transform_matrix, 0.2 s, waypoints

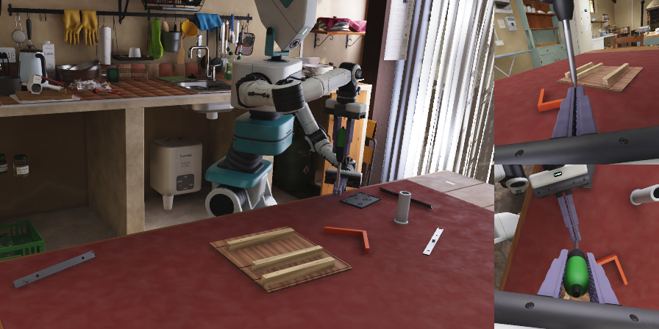R 370 -217 243, 1 -1 -100, 92 -39 1, 30. L 371 -209 93, 1 -100 -6, -100 -1 0, 2. Base. Camera 589 -1949 702, -29 91 -29, 95 31 5
right matrix: 0.389 0.921 0.007 0.370 0.921 -0.389 -0.007 -0.217 -0.004 0.009 -1.000 0.243; gripper: 0.030
left matrix: 0.005 -1.000 0.005 0.371 -0.058 -0.005 -0.998 -0.209 0.998 0.005 -0.058 0.093; gripper: 0.002
base: 0.000 0.000 0.000

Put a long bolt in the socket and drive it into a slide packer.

right matrix: 0.390 0.921 0.010 0.370 0.921 -0.390 -0.012 -0.218 -0.007 0.014 -1.000 0.236; gripper: 0.000
left matrix: 0.003 -1.000 0.003 0.371 -0.049 -0.004 -0.999 -0.210 0.999 0.003 -0.049 0.097; gripper: 0.004
